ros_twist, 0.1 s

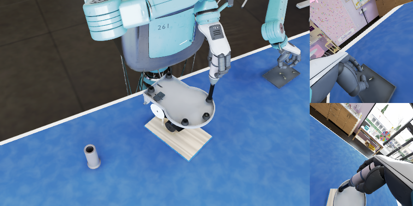R 461 -28 342, 5 2 -100, 98 -18 4, 27, tips 8 27 124, 25 68 125, 6 70 125. L 368 447 52, 18 -3 -98, -15 -99 0, 4, tips 18 -33 106, 19 -61 107, 6 -44 74. Base. Camera 963 -477 980, -56 28 -78, 44 90 0

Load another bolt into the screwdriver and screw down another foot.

right_twist: {linear: {x: 0.001, y: 0.002, z: -0.010}, angular: {x: 0.00, y: 0.00, z: 0.00}}
right_gripper: {position: 0.012}
right_thumb: {thumb_x: 0.002, thumb_y: 0.020, thumb_z: -0.010}
right_index: {index_x: 0.000, index_y: -0.012, index_z: -0.008}
right_middle: {middle_x: 0.001, middle_y: -0.012, middle_z: -0.010}
left_twist: {linear: {x: 0.000, y: 0.000, z: 0.000}, angular: {x: 0.00, y: 0.00, z: 0.00}}
left_gripper: {position: 0.003}
left_thumb: {thumb_x: 0.000, thumb_y: 0.000, thumb_z: 0.000}
left_index: {index_x: 0.000, index_y: 0.000, index_z: 0.000}
left_middle: {middle_x: 0.000, middle_y: 0.000, middle_z: 0.000}
cmd_vel: {linear: {x: 0.000, y: 0.000}, angular: {z: 0.00}}
